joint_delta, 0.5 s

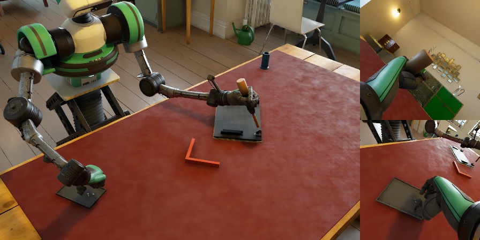R joints 71 36 -54 47 95 -108 -98, 523 -300 799, -21 -8 -97, -36 93 0, 6, tips 18 32 106, 18 62 107, 6 44 74, -10 41 66, -22 39 59. L joints 29 3 15 82 -43 13 123, 699 321 977, 85 -50 18, -41 -83 -37, 0, tips 15 -49 121, 23 -43 123, 5 -46 123, -9 -33 64, -21 -36 65. Torso joints 206. Base. Camera 1409 -653 1720, -62 54 -58, 66 75 0

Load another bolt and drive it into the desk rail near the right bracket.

R501450474413461506396501t500500500i500500500m500500500r500500500l500500499 L498505495504499494504500t494486492i495511494m500512492r500496496l500497494 B500500500
